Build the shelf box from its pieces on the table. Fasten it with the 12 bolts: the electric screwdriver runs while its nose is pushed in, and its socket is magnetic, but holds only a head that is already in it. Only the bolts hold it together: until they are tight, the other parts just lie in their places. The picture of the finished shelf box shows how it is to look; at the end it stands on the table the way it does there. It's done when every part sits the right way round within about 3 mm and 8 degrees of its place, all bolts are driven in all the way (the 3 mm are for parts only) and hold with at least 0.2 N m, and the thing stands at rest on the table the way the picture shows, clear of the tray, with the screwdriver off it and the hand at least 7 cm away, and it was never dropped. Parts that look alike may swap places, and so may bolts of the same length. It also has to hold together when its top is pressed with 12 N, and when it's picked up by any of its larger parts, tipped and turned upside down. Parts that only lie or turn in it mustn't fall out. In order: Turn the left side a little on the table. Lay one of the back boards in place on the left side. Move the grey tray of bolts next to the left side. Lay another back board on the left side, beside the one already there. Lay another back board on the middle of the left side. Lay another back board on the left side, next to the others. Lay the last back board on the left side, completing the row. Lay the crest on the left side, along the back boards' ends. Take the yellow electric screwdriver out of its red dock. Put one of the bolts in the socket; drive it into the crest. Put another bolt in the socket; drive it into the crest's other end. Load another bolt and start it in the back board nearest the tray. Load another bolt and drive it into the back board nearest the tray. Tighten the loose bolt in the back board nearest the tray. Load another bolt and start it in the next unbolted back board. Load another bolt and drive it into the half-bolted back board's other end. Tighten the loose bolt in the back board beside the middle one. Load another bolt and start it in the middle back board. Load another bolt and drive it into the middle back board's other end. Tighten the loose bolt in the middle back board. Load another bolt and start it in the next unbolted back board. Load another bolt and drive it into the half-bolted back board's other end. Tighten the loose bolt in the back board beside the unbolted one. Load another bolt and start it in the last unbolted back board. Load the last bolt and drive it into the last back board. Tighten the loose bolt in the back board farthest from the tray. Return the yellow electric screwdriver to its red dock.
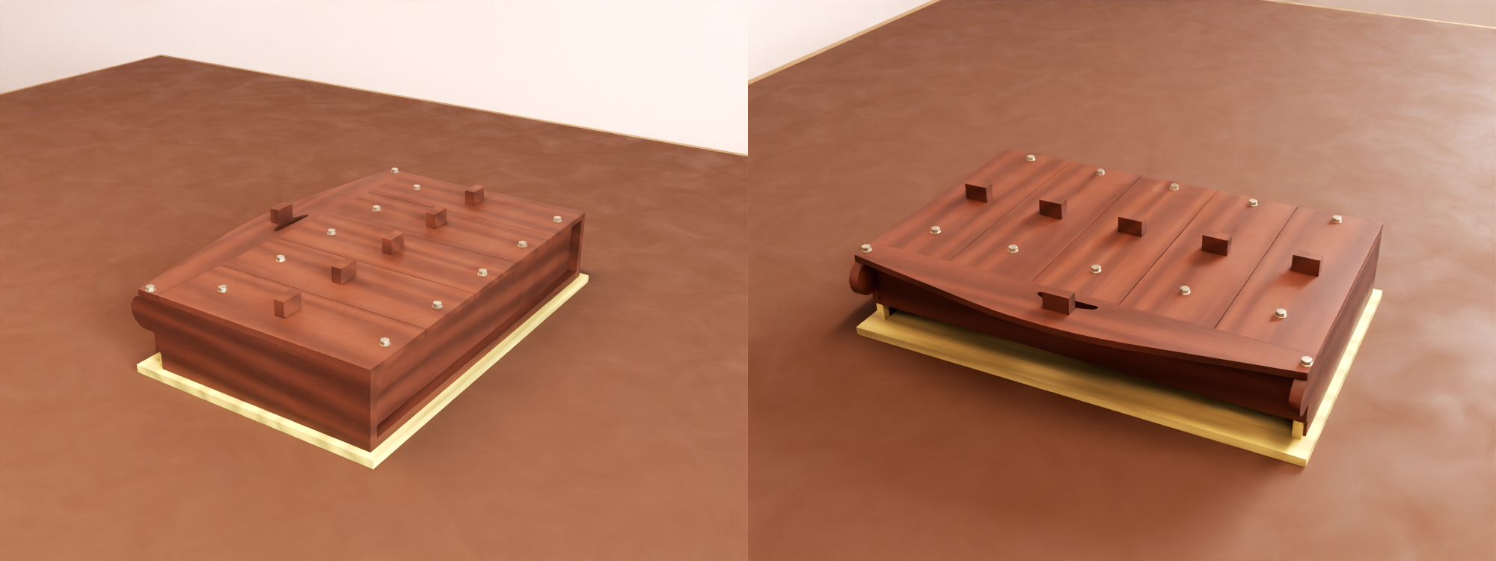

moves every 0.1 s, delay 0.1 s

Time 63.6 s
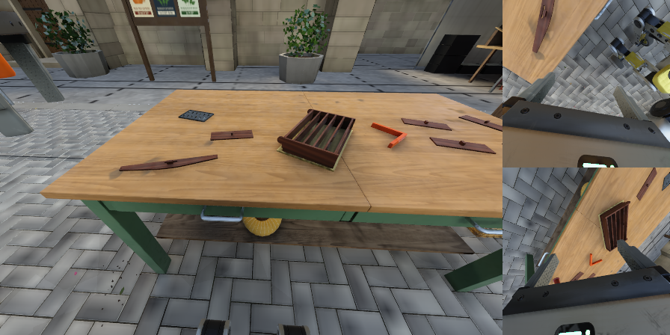C540 R594507287485585550433454558110e621506210 L427524306500600500546500411110e381498259 E503540

R502501506508507510500
R499500508508506510500
R495499510508505509500e507523512
R491497511508503509500e506521516
R488495512507502509500e506519519 Le500498498
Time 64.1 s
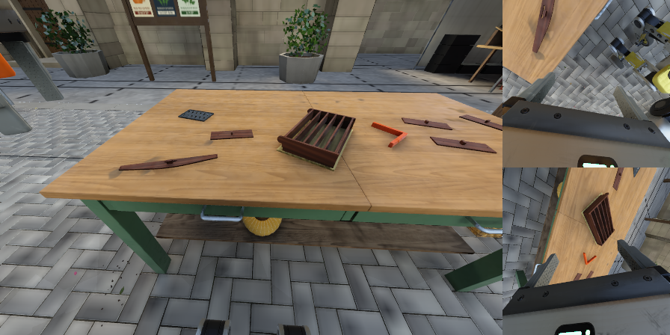C540 R593506292476572565450434556110e625520213 L427523306500600500546500411110e381498259 E503540

R484493513507502508500e505515522
R480491512506501508500e504511524
R479492512504500508500e502508526
R478494511501501508500e501503527
R477499511496502509500e500499525
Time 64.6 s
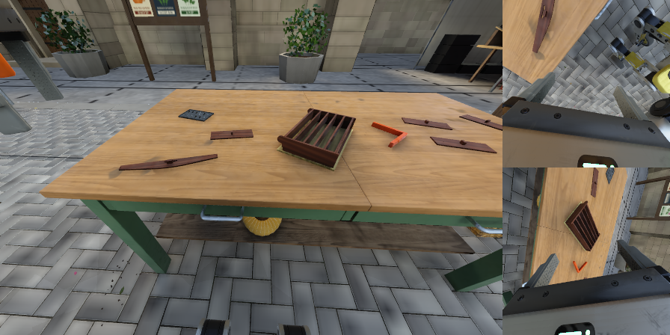C541 R583503298468561572463421550110e628528226 L427523306499600500545500411110e381498259 E503540

R477506510491502509500e498495523 Le500502499
R480512509486503508500e497492521
R481513507480506508500e496487525
R481516507477507508500e495482521 L500499500
R487519504478508505500e496485515
